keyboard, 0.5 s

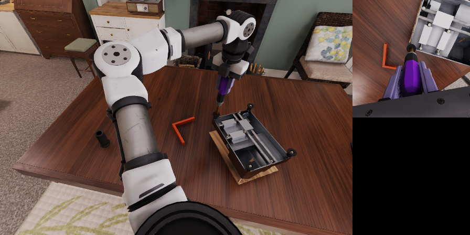R 183 395 509, 1 100 1, 74 0 -67, 29. Base. Head 11 48. Camera 694, 0 74 67, 100 0 0

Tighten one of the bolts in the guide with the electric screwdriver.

> r21 s1 x12
